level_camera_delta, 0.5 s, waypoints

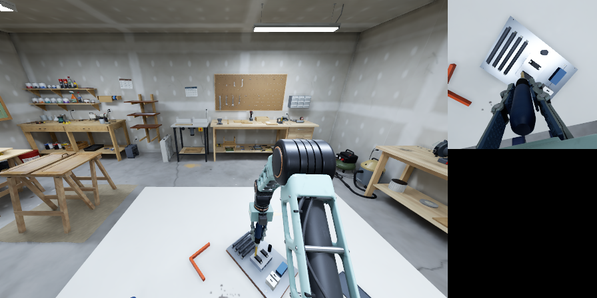R 164 660 513, 0 100 0, 100 0 0, 29. Base. Camera 851, 0 37 93, 100 0 0

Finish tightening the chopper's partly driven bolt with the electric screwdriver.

R500506500500500500486 B500500500
